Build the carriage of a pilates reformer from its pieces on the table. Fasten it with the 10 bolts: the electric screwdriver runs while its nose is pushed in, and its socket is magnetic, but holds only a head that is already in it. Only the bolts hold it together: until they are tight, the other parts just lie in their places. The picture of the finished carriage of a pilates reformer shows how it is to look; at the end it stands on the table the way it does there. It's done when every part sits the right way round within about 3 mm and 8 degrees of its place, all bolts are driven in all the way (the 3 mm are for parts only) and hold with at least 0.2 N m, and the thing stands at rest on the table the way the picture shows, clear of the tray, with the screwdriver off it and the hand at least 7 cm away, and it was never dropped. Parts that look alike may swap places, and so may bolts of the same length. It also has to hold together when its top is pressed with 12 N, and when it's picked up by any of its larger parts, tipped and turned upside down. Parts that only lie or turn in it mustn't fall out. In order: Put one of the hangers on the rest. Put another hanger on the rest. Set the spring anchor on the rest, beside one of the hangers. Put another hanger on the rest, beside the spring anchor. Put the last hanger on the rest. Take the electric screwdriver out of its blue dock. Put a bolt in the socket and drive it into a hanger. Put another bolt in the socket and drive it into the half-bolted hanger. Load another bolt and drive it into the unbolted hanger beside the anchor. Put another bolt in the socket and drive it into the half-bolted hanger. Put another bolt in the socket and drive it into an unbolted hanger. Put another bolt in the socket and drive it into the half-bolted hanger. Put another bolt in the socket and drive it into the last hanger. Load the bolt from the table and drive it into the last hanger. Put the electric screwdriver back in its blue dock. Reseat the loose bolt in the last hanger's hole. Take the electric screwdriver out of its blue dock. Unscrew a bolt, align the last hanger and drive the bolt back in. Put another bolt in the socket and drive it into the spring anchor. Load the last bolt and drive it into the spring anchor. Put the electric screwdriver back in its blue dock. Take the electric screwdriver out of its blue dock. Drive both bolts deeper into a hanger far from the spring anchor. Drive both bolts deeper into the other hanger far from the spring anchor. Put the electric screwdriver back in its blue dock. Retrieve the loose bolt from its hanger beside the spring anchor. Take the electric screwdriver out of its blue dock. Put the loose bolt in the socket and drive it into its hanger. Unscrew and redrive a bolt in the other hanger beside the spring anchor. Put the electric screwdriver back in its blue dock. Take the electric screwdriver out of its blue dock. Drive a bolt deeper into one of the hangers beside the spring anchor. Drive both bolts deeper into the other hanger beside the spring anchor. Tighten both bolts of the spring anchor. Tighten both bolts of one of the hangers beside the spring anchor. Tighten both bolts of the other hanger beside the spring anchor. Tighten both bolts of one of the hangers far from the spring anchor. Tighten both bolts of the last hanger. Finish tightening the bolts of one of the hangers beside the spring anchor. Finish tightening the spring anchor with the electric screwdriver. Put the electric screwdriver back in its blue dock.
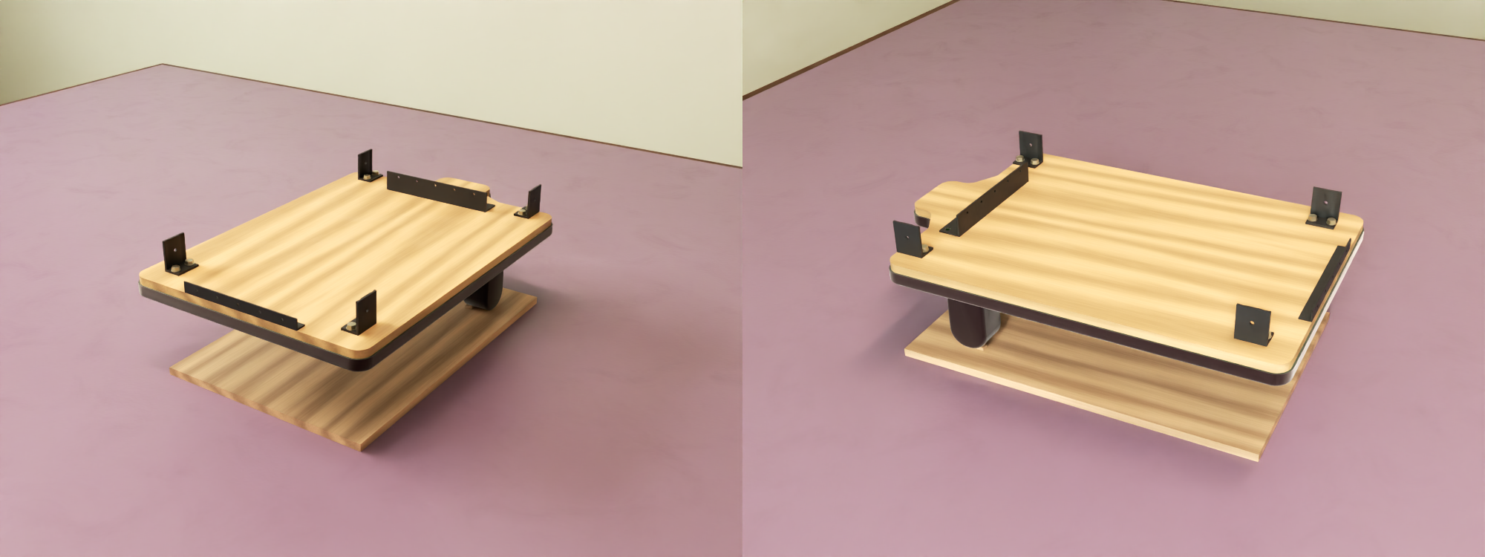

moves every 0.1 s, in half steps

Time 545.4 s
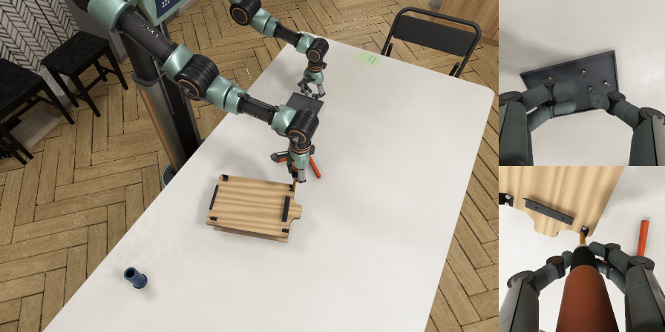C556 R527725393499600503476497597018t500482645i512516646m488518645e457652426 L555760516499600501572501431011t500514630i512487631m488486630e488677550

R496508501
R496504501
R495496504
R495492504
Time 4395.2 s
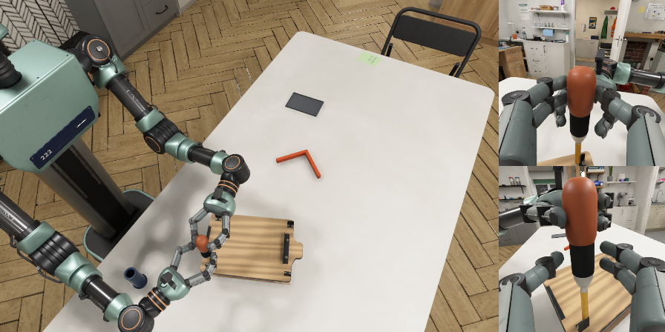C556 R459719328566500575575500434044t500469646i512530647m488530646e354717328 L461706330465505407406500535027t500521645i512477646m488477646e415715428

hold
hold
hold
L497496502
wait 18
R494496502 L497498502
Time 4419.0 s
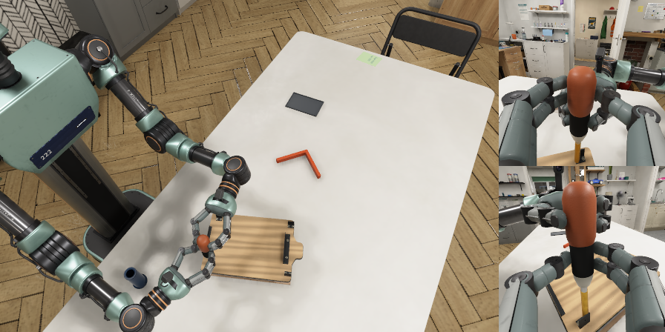C556 R459722329566501575575499434023t500481645i512520646m488520646e354718329 L461710331465504407406500535027t500521645i512477646m488477646e415716430

hold
R497496502
hold
hold
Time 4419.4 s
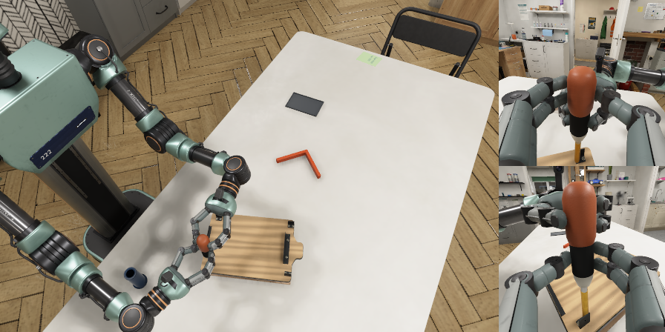C556 R459722329566501575575498434023t500481645i512520646m488520646e354718329 L461709331465504407406500535027t500522645i512477646m488477646e415716430

hold
hold
hold
Rt500526488i500478491m500478492 L498498501500500500500
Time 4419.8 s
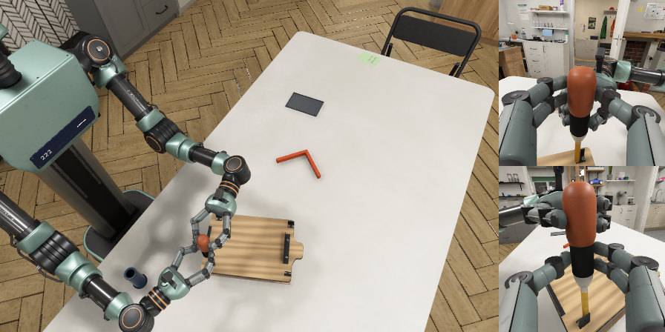C556 R459722329566501575575499434022t500481645i512520646m488520646e354718329 L461709331465504407406500535027t500522645i512477646m488477646e415716430

R498498501500494500500t500510496i500491497m500491497 L497496502500494500500
R497496500500488500500t500499500i500501500m500501500 L497496502500488500500
R497496500500488500500t500498500i500502500m500502500 L496494501500490500500
Rt500497500i500503500m500503500
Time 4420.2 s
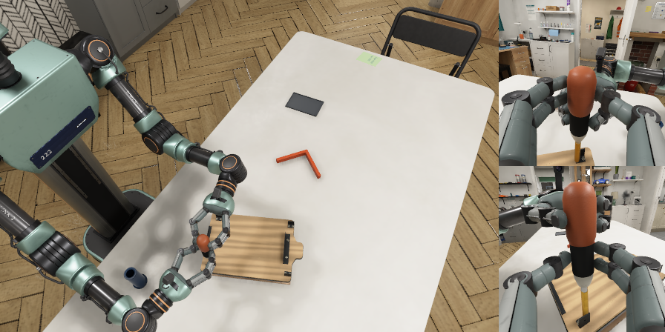C556 R459722328562501579579499438027t500478645i512522647m488522647e357715327 L461709331470505405405500530027t500521645i512477646m488477646e412719430

R498494501t500497500i500503500m500503500 L498494501
Rt500492500i500508500m500508500
R498494504i500506500m500506500 L497494502
R498494504 L497492502
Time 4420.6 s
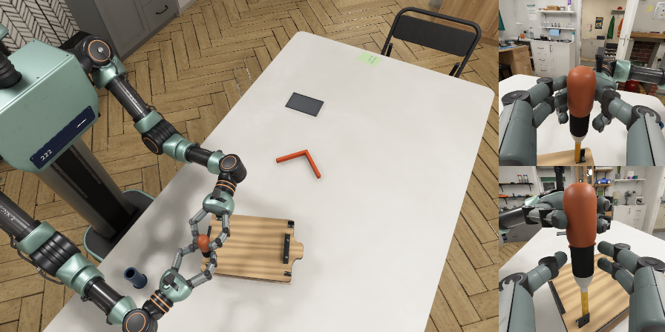C556 R459721328561501579579499439040t500472645i512528647m488528647e357714327 L461709331470505405404500530027t500521645i512477646m488477646e412719430

Lt500467483
R497494502t500499500 L498490501
R497492502 L497488502
R497492502 L497488502
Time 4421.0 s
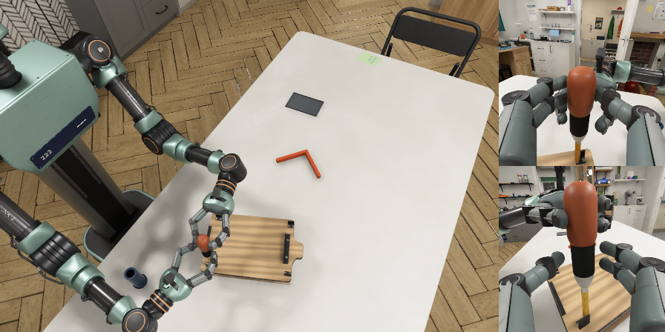C556 R459720329561501579579499439043t500470645i512530647m488530647e357714327 L461708331470505405405500530027t500521645i512477646m488477646e412718430

R497492502500504500500 L497492502500504500500
R498492501500508500500 L498492501500506500500
R498494504500508500500 L500492503500508500500
R498492504499508498500 L500492503500508500500
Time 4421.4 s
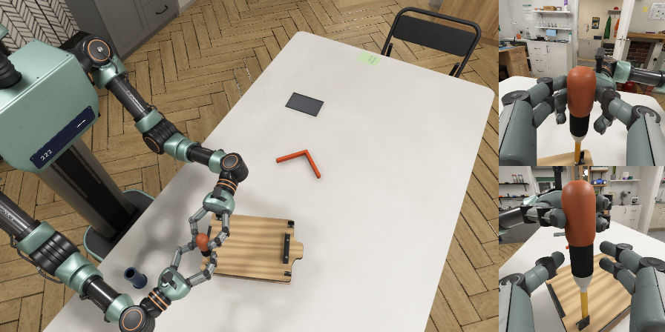C556 R459719328564501577577499436043t500470645i512530647m488530647e355717328 L461707331467505406406500533027t500521645i512477646m488477646e414717430

hold
R497494502 L498494501
hold
hold
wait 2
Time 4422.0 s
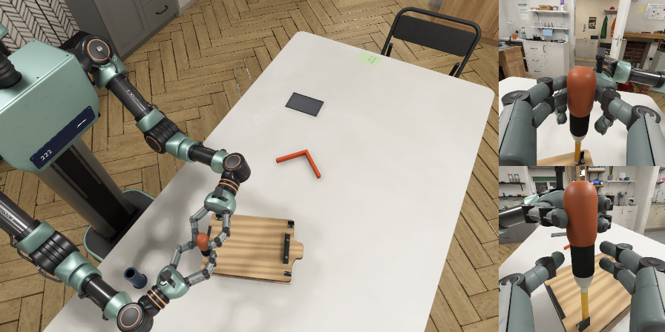C556 R459719329566501575575498434043t500470645i512530647m488530647e354718329 L461706331465505406406500535027t500521645i512477646m488477646e415716429

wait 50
Lm500527489
R498496501498502501500
R498496501497502502500
hold
R497498502498500501500t500504500i500495500m500495500
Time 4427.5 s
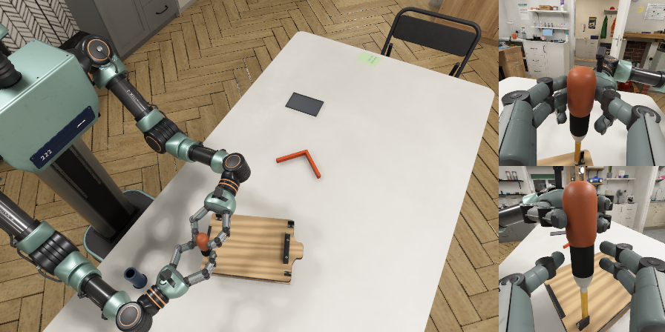C556 R459719329566503575575498434043t500470645i512530647m488530647e353718329 L461706331465505406406500535027t500521645i512477646m488477646e415716429

R498500504 L498498504
Ri500495500m500495500 L498500504
Rt500504500i500495500m500495500
Rt500504500i500495500m500495500
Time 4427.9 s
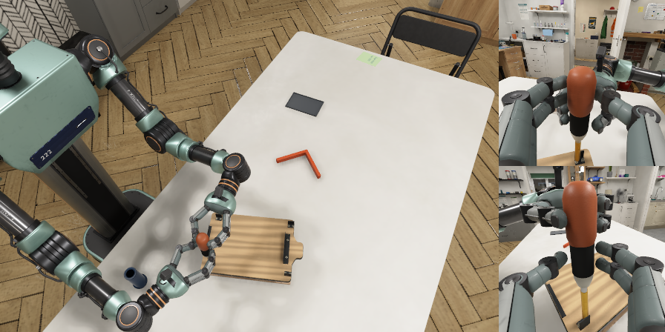C556 R459719329566503575575498434033t500474645i512524647m488524647e353718329 L461707331465505406406500535027t500521645i512477646m488477646e415716429

Ri500495500m500495500
Rt500504501i500495500m500495500
Rt500504501i500501500m500501500
Rt500499500i500499500m500499500
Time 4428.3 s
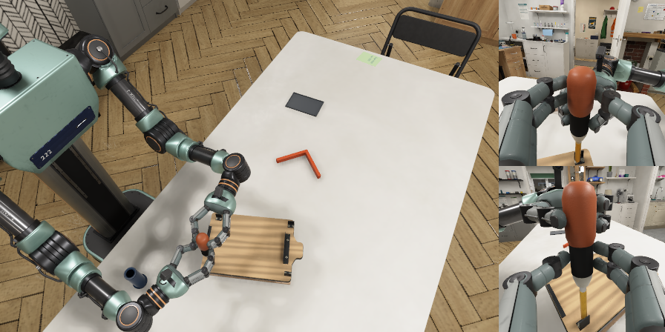C556 R459719329566503575575498434027t500478646i512521647m488521647e353718329 L461707331465505407406499535027t500521645i512477646m488477646e415716429

Rt500512495i500489496m500489496
Rt500524489i500478492m500478492
Rt500532483i500472488m500472488
hold
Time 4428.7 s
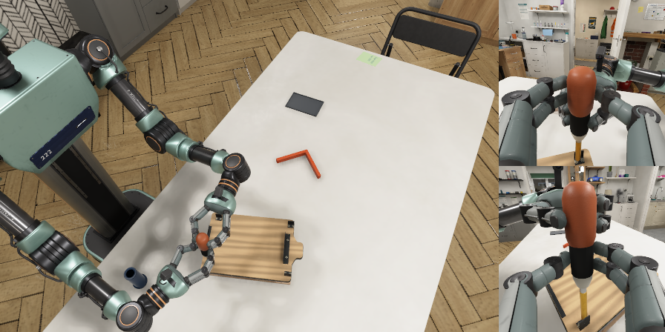C556 R459719329566503575575498434023t500480644i512520646m488519646e353718329 L461707331465505406406499535027t500521645i512477646m488477646e415716429

Ri500473488
hold
hold
hold
hold
hold
hold
hold
hold
hold
hold
hold
hold
hold
Rm500473488
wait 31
R500498503 L500496503
R502498503 L501496504
R502498503 L502496503
R501500502 L500498503t500468483
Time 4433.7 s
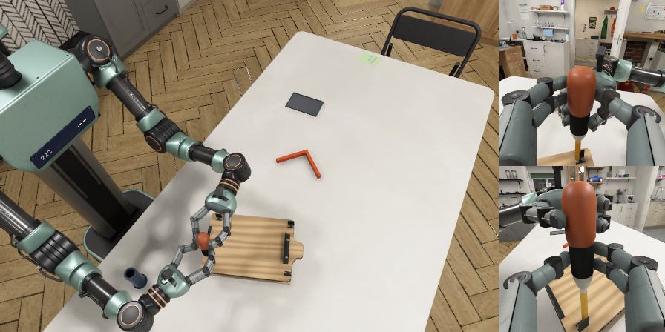C556 R460719329566503575575498434023t500480644i512520646m488519646e354718329 L461707331465505406406499535027t500521645i512477646m488477646e416716430

hold
R497502502 L497500502
R497502502 L498500501
R497502502 L498502501
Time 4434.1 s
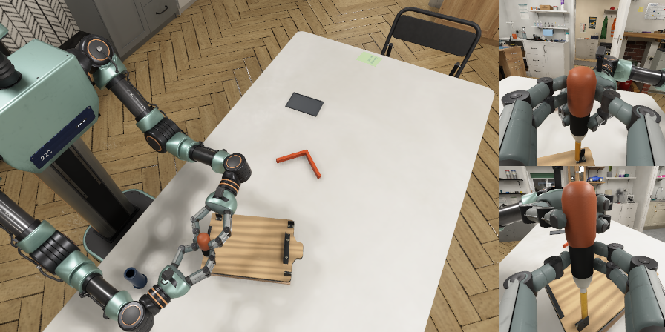C556 R460720329566503575575498434023t500480644i512519646m488519646e354718329 L461708331465505406406500535027t500521645i512477646m488477646e416716430

R498502501 L498502501
R498502501 L498502501
R498502501 L498502501
R498502501 L498502501
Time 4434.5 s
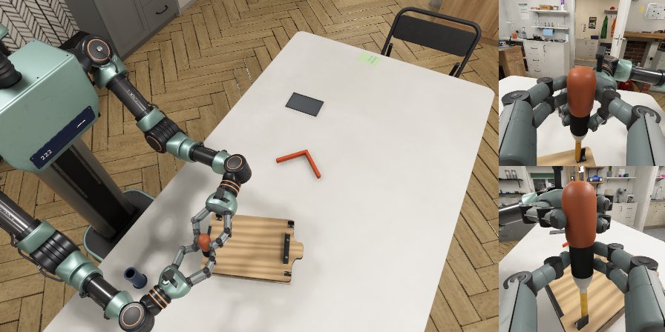C556 R460721329566503575575498434023t500480644i512519646m488519646e354718329 L462708331465505406406500535027t500521645i512477646m488477646e416716430

R498504501
R500508503 L500506503
R500510503 L498510501
R498512501 L497510502
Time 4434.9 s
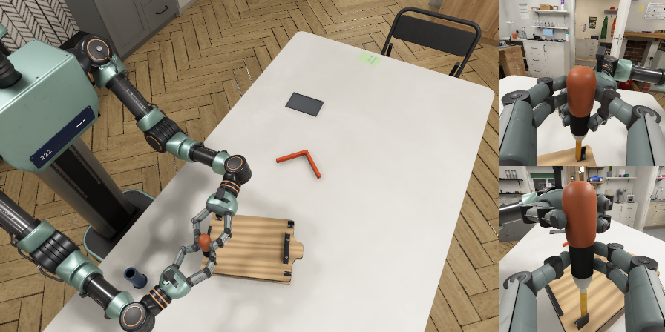C556 R460722329566503575575498434022t500480644i512519646m488519646e355718329 L462710331465505406406500535027t500521645i512477646m488477646e416716430

R497510502 L496510501
R498506501 L497506502
R498502501 L498500501500502500500
R500496500t500530485i500472488 L500496503
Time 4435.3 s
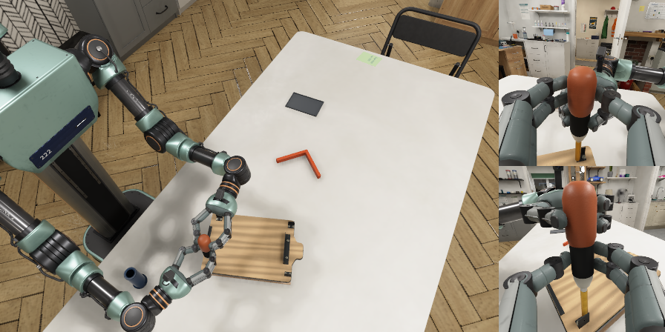C556 R460723329566503575575498434022t500481644i512520647m488520647e355717329 L461711331465505406406500535027t500522645i512478646m488477646e416716430

R500492500i500472487m500472487 L500492503t500467483m500526490
R500492500 L498492501
R497492500 L497492502
Rm500473488 L496494501
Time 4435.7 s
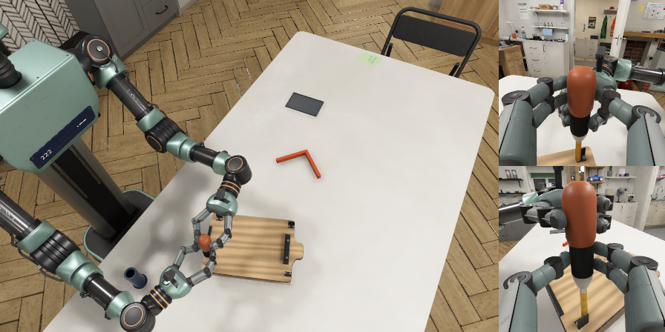C556 R460722329566503575575498434022t500480644i512519646m488519646e354718329 L462710331465505407406500535027t500522645i512477646m488477646e416716430

hold
R498496501
hold
hold
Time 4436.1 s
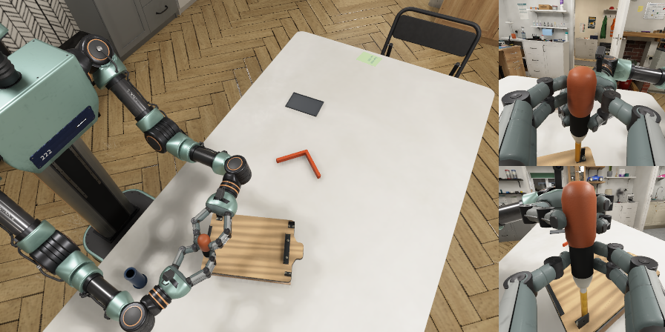C556 R460722329566503575575498434022t500480644i512519646m488519646e354718329 L461710331464505407407500536027t500522645i512477646m488477646e416716430

hold
hold
hold
Lt500475489i500521493m500521493
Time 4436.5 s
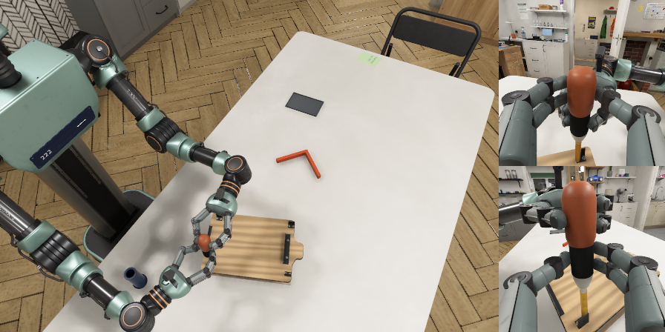C556 R460722329566503575575498434022t500480644i512519646m488519646e354718329 L461710331464505407407500536027t500522645i512477646m488477646e416716430

Lt500491497i500507498m500507498
Lt500501500i500499500m500499500
Lt500502500i500498500m500498500
Lt500503500i500497500m500497500
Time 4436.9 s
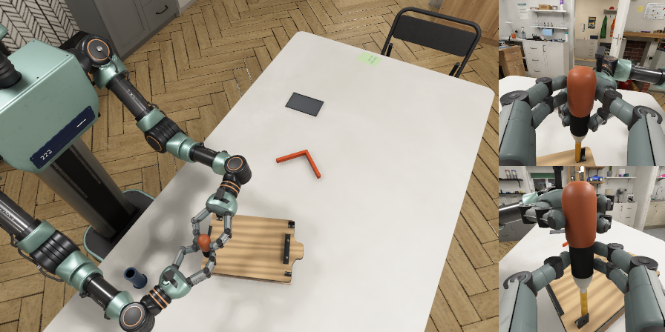C556 R460722329566503575575498434022t500480644i512519646m488519646e354718329 L461710331465505407407500535032t500524645i512475646m488475646e416716430

Lt500504500i500497500m500497500
Lt500508500i500494500m500494500
Lt500506500i500496500m500496500
Li500497500
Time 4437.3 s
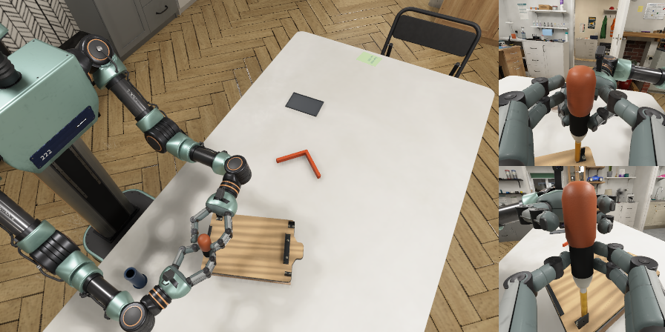C556 R460721329566503575575498434022t500480644i512520646m488519646e354718329 L461710331464505407407500536043t500531645i512470646m488470646e416716430

hold
hold
L500498503497500500500
L500498503494500502500
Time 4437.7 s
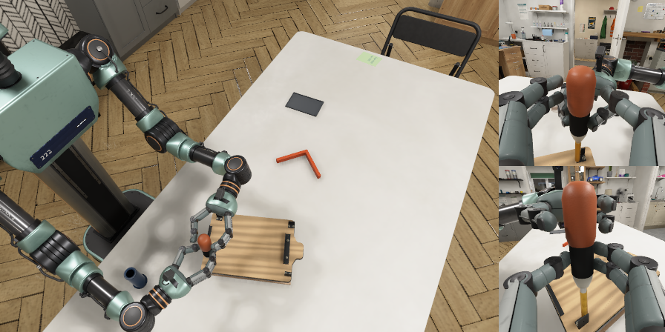C556 R460721329566503575575498434022t500480644i512519646m488519646e354718329 L461710331464504407407500536045t500532645i512469646m488469646e416716430

L498500504491500504500
L497502502491500504500
L497500502491500504500
L497498502492502503500
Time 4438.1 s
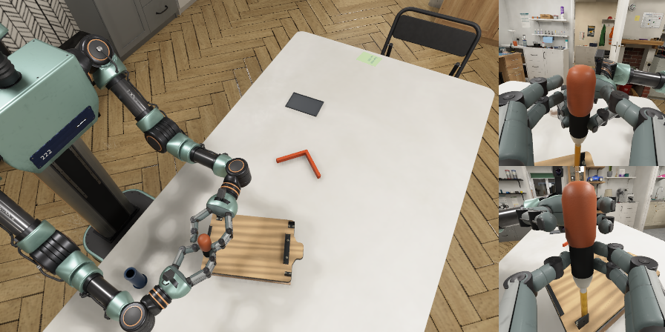C556 R460722329566503575575498434022t500480644i512519646m488519646e354718329 L461710332464497407407499536045t500532645i512469646m488469646e416716430

hold
L498498501
hold
Lt500495500i500505500m500505500
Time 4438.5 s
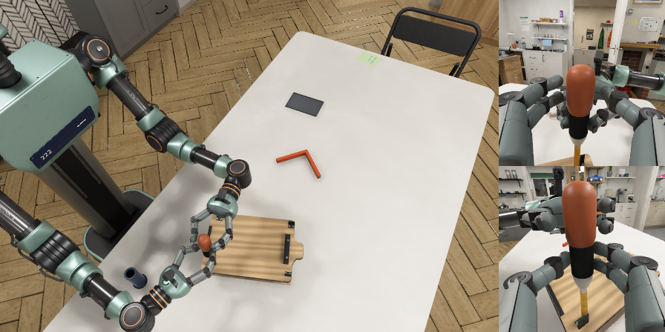C556 R460722329566503575575498434022t500480644i512519646m488519646e354718329 L461710332464495407407499536045t500532645i512469646m488469646e416716430

hold
Li500505500m500505500
Lt500496500i500505500m500505500
Lt500496500i500505500m500505500
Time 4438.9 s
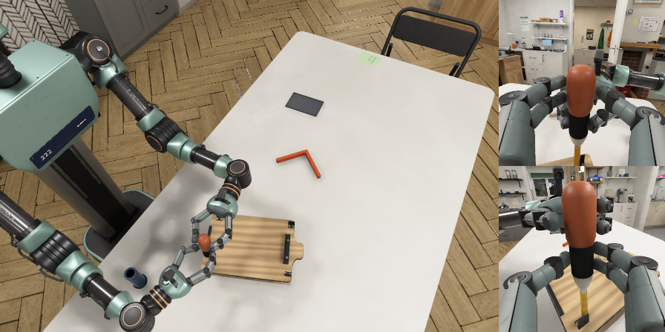C556 R460722329566503575575498434022t500480644i512519646m488519646e354718329 L461710332464495407407499536035t500526645i512474647m488474647e416716430

Lt500496500i500499500m500499500
Lt500496500i500499500m500499500
Lt500494498i500506498m500506498
Lt500482493i500518495m500518495
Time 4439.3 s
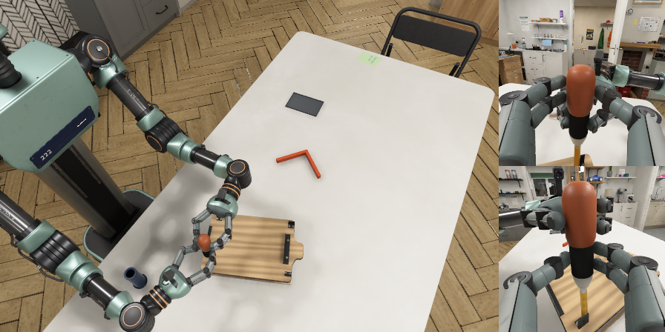C556 R460722329566503575575498434022t500480644i512519646m488519646e354718329 L461710331464495407407499536032t500523645i512474647m488474647e416716430

Lt500471486i500527490m500527490
Lt500469484i500528489m500528489
Lt500469484i500528489m500528489
hold
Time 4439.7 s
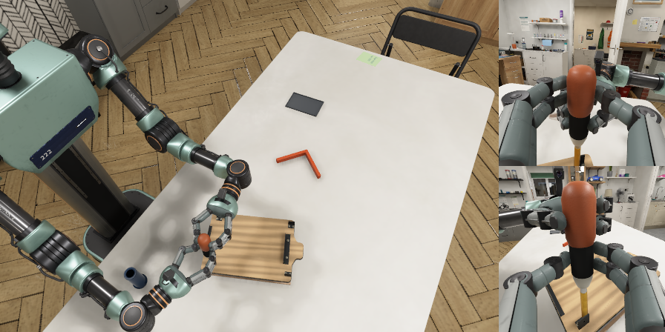C556 R460722329566503575575498434022t500480644i512519646m488519646e354718329 L461710331464495407407499536027t500521644i512477646m488477646e416716430

hold
hold
Li500527489
R498498501500496500500t500516494i500485495m500485495 L497498502500496500500
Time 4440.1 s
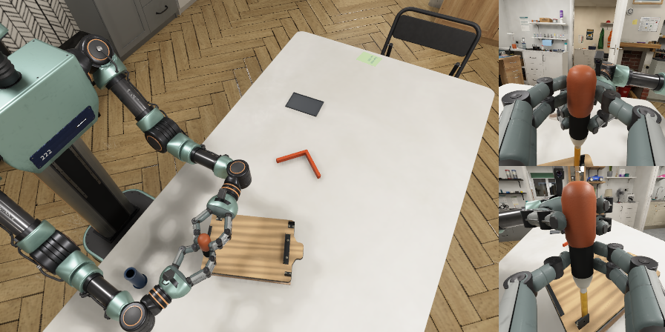C556 R460722329566503575575498434022t500480644i512519646m488519646e354718329 L461710331464495407407499536027t500521644i512477646m488477646e416716430

R498498501500490500500t500501500i500499500m500499500 L495496504500490500500
R497496500500488500500t500499500i500501500m500501500 L495496504499488498500
R498494501t500498500i500503500m500503500 L497494502
Rt500497500i500504500m500504500
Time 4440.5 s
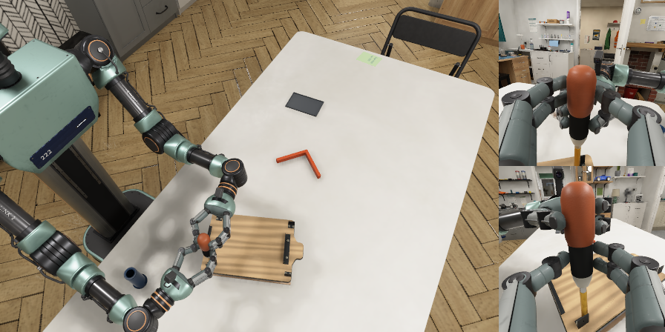C556 R460721329562503579579498438028t500477645i512521647m488521647e358714327 L461710332469495405405500531027t500521644i512477646m488477646e412719431

Rt500493500i500509500m500509500
R497494502t500491500 L498494501500500500500
Rt500495500 L500492503
R498494501
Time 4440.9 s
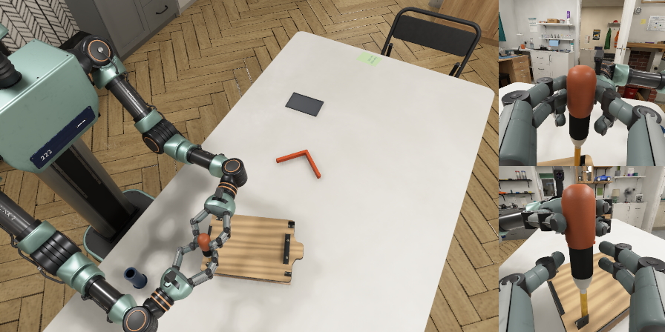C556 R460721329562503579579498438043t500469645i512529647m488529647e357714327 L461710331469496405405499531027t500521644i512477646m488477646e413719431

L497490502
R497494502 L497488502
R497492502 L498488501
R497492502499502498500 L498488501
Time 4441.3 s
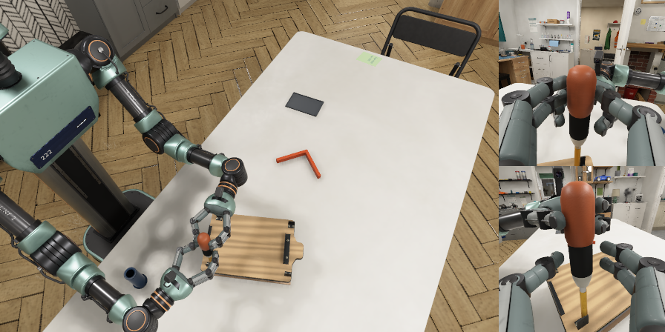C556 R460720329562503579579498438044t500469645i512530647m488530647e357714327 L461708331469495405405500531027t500521644i512477646m488477646e413719431

R497492502499506498500 L498490501500504500500
R497494502500508500500 L500490503500508500500
R498490504500508500500 L500490503500510500500
R498492504500506500500 L500494503
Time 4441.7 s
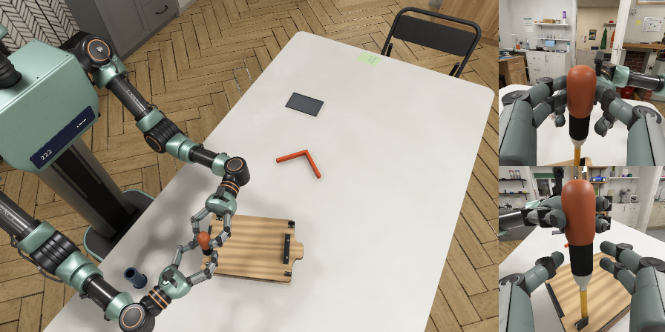C556 R460719329565503576576498435044t500469645i512530647m488530647e355717328 L461707332465496406406500535027t500521644i512477646m488477646e415716430

hold
R497496502
hold
hold
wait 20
